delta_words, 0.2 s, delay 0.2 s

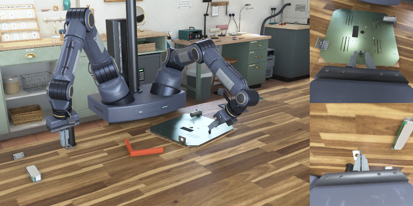R -356 537 1197, -9 98 20, -78 5 -62, 1. L 243 553 1377, -47 71 52, 73 -2 68, 25. Base. Camera 614, -1 31 95, 100 2 0

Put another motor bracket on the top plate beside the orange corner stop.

R right 22 up 10 away 11 tipaway 6 ccw 16 tipleft 1 close 1 L right 0 tipaway 0 B500500500
